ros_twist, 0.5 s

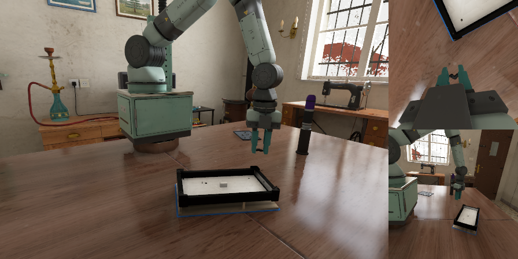R 401 184 81, 0 0 -100, -67 -74 0, 25. Camera 793 -322 307, -81 53 -27, 54 84 2

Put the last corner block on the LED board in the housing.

twist: {linear: {x: 0.081, y: -0.140, z: -0.010}, angular: {x: 0.00, y: -0.01, z: -0.88}}
gripper: {position: 0.022}
